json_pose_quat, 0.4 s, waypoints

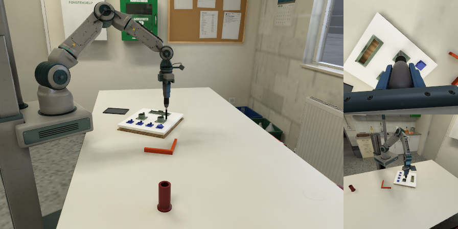R 600 -120 188, 1 0 -100, -28 -96 0, 34. Base. Camera -253 -1186 569, 60 72 -34, 77 -64 2
{"arm": {"position": [0.600, -0.120, 0.188], "rotation": [0.001, 0.990, -0.141, 0.006], "gripper": 0.034}, "base": [0.000, 0.000, 0.000]}

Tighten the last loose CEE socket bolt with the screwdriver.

{"arm": {"position": [0.600, -0.119, 0.186], "gripper": 0.024}, "base": [0.000, 0.000, 0.001]}
